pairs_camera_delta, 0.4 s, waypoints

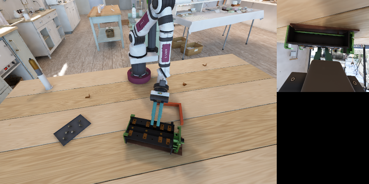R 72 130 533, -21 92 -32, 96 14 -23, 13. Camera 539, -4 -75 -66

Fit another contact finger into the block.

position x=+0 y=+1 z=+1 grip=+1
